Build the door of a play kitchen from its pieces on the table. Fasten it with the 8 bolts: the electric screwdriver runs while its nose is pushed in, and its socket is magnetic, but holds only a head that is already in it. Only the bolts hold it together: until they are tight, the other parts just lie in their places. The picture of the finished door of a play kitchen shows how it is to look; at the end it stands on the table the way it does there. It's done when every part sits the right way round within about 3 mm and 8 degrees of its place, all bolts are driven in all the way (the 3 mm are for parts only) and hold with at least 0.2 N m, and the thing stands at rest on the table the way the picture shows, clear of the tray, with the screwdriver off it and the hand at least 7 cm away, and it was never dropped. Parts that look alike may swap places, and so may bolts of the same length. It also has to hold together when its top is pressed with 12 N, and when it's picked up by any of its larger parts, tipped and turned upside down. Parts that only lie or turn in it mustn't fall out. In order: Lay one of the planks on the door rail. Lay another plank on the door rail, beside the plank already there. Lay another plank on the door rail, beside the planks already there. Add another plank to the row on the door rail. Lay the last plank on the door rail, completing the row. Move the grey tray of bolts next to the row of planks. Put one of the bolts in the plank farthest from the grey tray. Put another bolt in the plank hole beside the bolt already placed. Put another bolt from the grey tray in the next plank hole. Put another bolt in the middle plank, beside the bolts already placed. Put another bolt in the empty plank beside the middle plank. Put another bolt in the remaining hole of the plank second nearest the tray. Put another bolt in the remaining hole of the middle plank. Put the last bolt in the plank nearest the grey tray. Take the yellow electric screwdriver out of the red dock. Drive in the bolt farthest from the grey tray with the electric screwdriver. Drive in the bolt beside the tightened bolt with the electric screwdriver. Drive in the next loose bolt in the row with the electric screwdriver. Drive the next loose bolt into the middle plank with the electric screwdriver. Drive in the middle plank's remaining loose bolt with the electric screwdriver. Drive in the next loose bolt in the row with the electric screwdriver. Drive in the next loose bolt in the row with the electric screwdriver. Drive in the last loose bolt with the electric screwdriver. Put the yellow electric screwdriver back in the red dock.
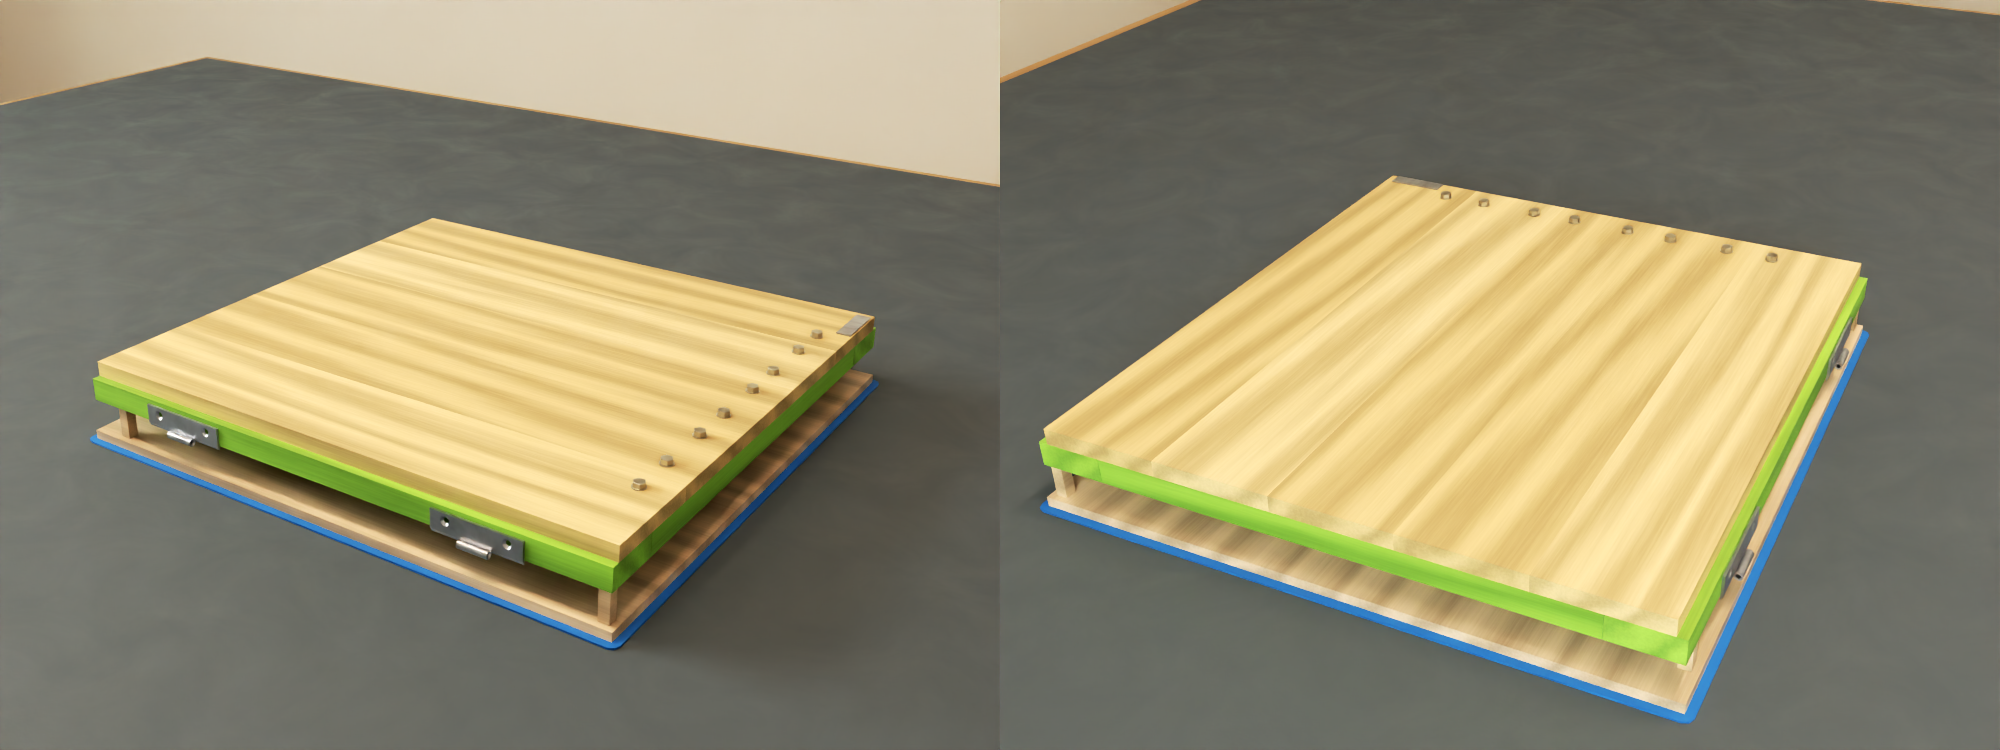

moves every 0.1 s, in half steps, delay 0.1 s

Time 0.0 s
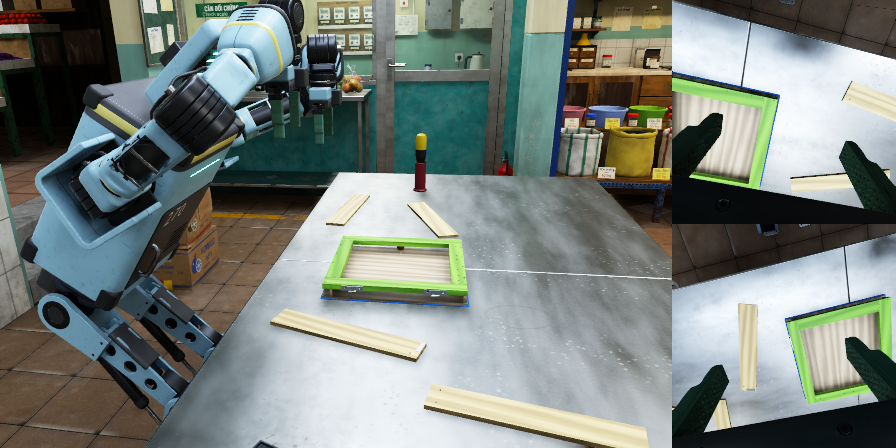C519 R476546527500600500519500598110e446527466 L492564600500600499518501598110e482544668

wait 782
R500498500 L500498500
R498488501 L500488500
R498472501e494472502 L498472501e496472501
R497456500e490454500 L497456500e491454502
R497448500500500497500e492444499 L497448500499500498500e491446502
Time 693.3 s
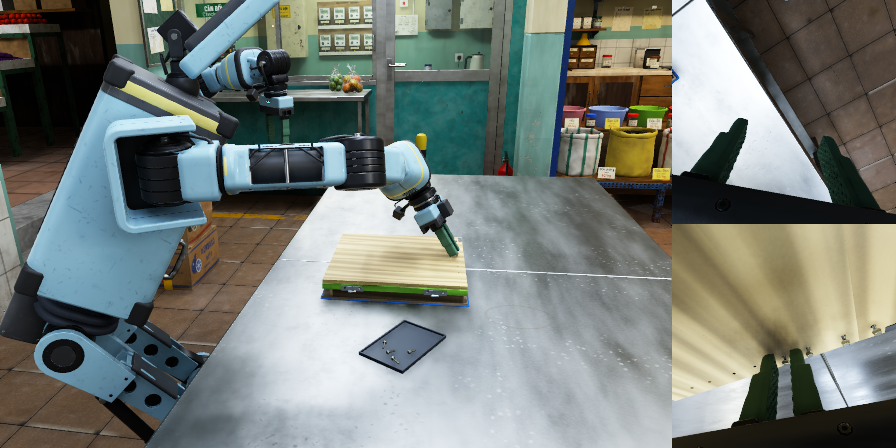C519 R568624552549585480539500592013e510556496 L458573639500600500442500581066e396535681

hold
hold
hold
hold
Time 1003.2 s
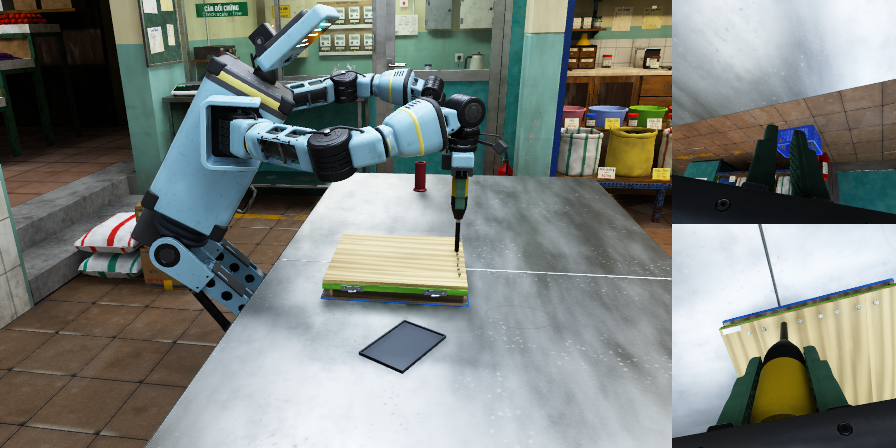C519 R570597558499600500481500402037e498561542 L603596751538585537431500572013e508547749

R502514499
hold
hold
hold
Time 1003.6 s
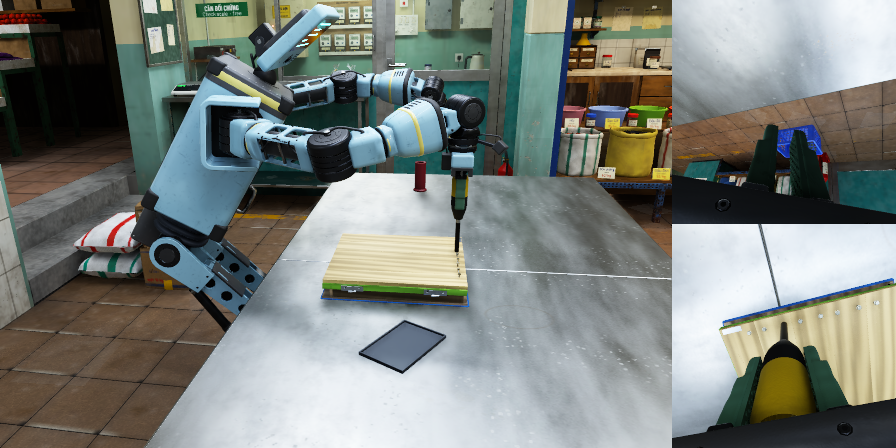C519 R570597558500600500481500402037e498561542 L603596751538585537431500572013e508547749

hold
hold
Re504542509
hold
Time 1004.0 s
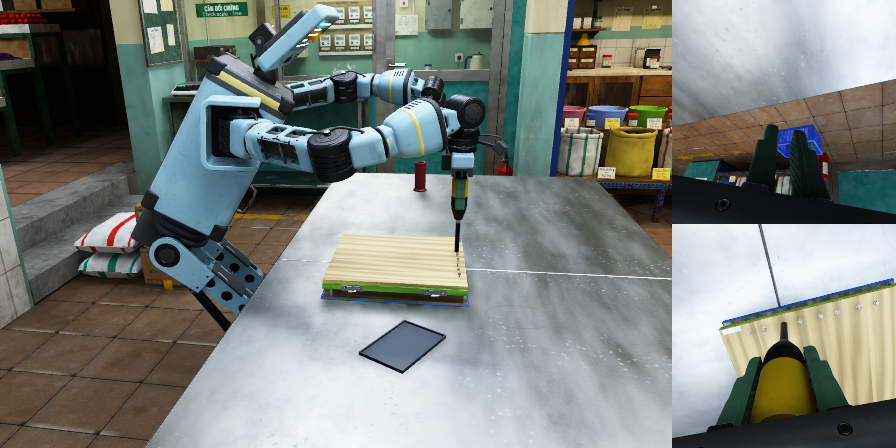C519 R570597558500600500481500402037e498561542 L603596751538585537431500572013e508547749

hold
R500512497
R500514500
hold
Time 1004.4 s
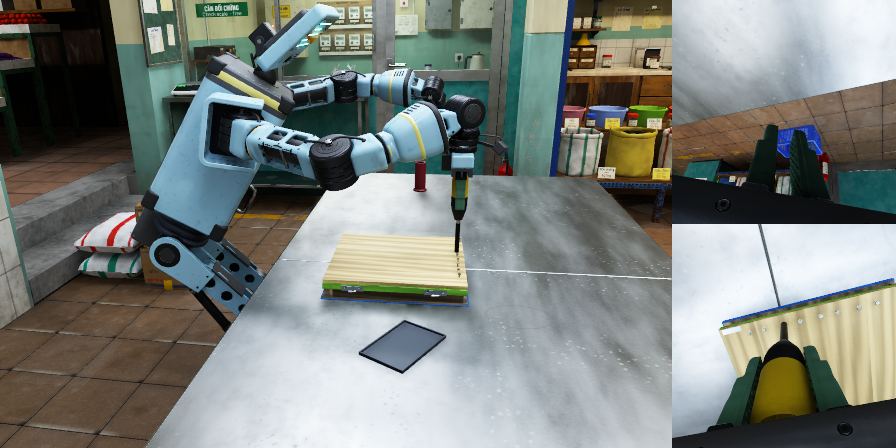C519 R570597558500600500481500402037e499566543 L603596751538585537431500572013e508546749

R502514499
hold
hold
hold
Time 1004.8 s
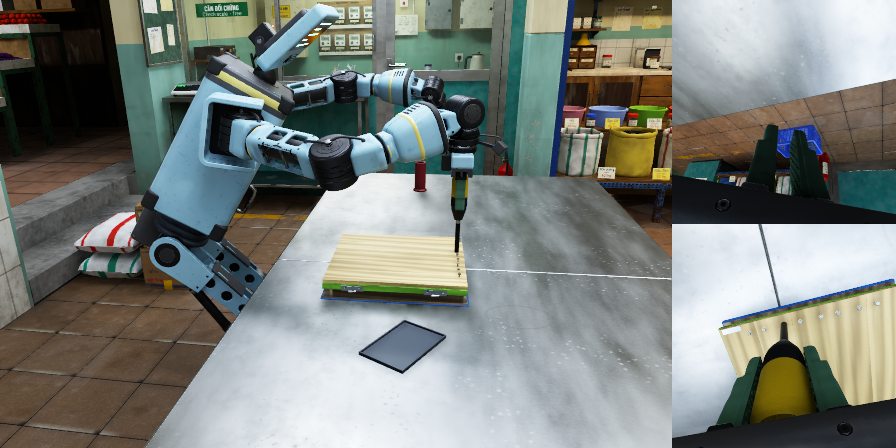C519 R570597558500600500482500402037e499566543 L603596751538585537431500572013e508546749

hold
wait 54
R502510499
R500504500
R500496500e499490498
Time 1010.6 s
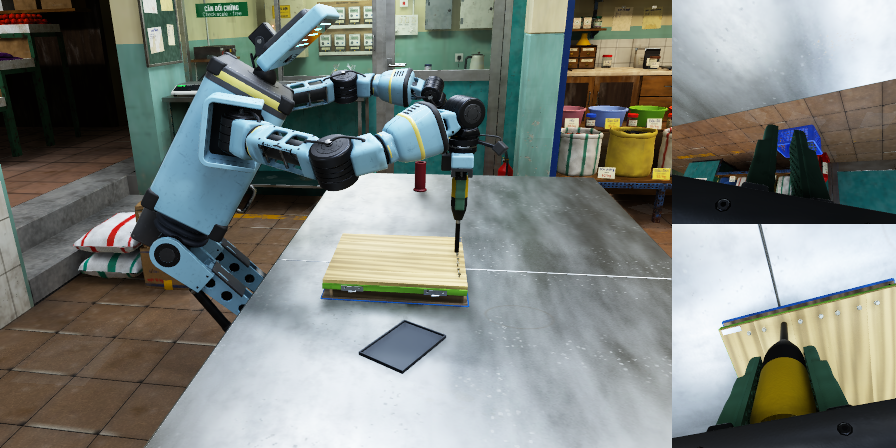C519 R570597558500600500481500402037e499566543 L603596751538585537431500572013e508546749

R500486500
R500478497e498478497
R498470491
R496476481e494478492
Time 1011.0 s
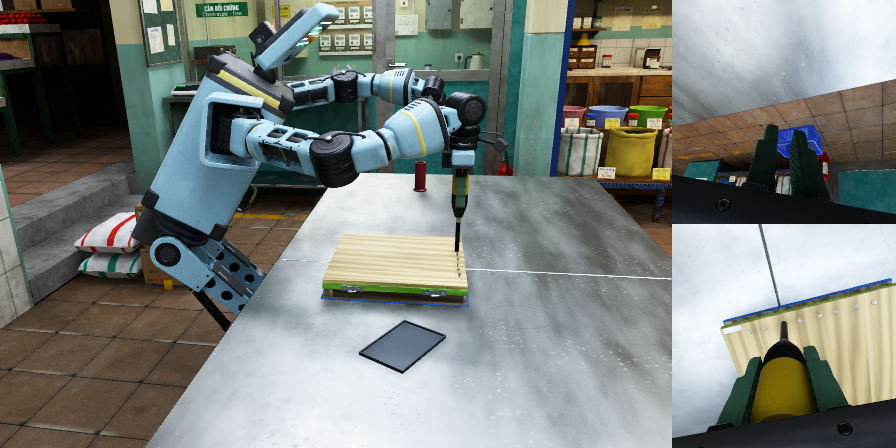C519 R571595557499600500482500402037e499563543 L603596751537585537431500572013e508546749

R493488468
R494498469
R498502484
R501504494
